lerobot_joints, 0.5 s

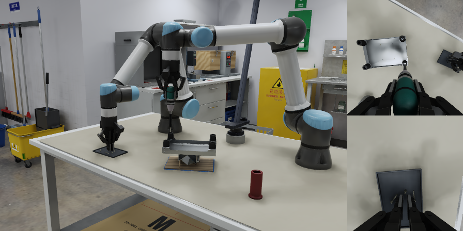R joints -9 17 121 138 90 82, 561 -364 39, 0 0 -100, 100 -2 0, 8. L joints 43 17 77 95 90 70, 424 -100 301, 1 -1 -100, 45 -89 1, 35. Camera 1437 778 503, -74 -63 -22, -65 76 0
{"right_j1.pos": -8.9, "right_j2.pos": 16.9, "right_j3.pos": 121.1, "right_j4.pos": 138.0, "right_j5.pos": 90.3, "right_j6.pos": 82.4, "right_grip.pos": 9, "left_j1.pos": 42.9, "left_j2.pos": 17.4, "left_j3.pos": 76.9, "left_j4.pos": 95.0, "left_j5.pos": 90.3, "left_j6.pos": 69.7, "left_grip.pos": 41}

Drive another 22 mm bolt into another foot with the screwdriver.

{"right_j1.pos": -11.9, "right_j2.pos": 15.0, "right_j3.pos": 119.6, "right_j4.pos": 134.7, "right_j5.pos": 90.2, "right_j6.pos": 91.0, "right_grip.pos": 11, "left_j1.pos": 43.1, "left_j2.pos": 17.4, "left_j3.pos": 78.4, "left_j4.pos": 96.5, "left_j5.pos": 90.3, "left_j6.pos": 69.9, "left_grip.pos": 30}
